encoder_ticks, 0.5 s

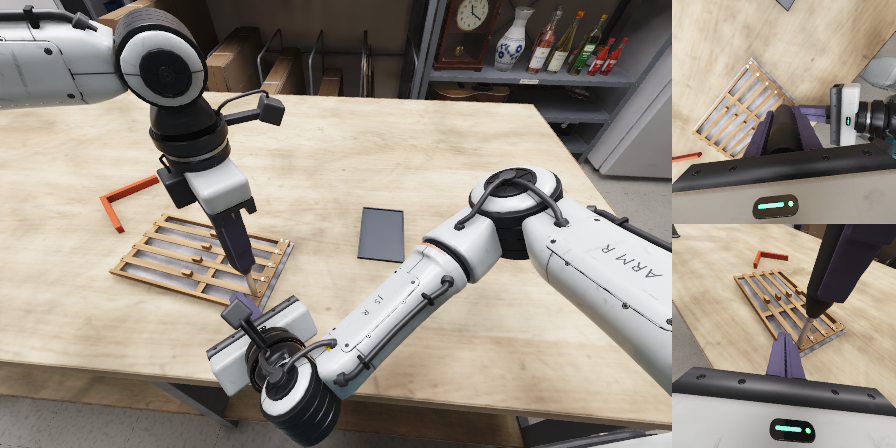R joints 74 5 -115 117 5 -83 -77, 412 110 37, 75 39 -54, 47 -88 0, 1. L joints 108 27 -102 102 105 -83 11, 431 85 154, 0 0 -100, -88 -47 0, 36. Torso joints 295. Base. Camera 147 -13 503, 66 -11 -74, -16 -99 0
2886,2107,734,3380,2100,1102,1175,1,3276,2354,885,3207,3242,1104,2168,36,295,0,0,2048

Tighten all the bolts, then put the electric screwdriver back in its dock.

2886,2107,735,3379,2105,1106,1174,5,3269,2355,881,3212,3235,1110,2171,26,295,0,0,2048
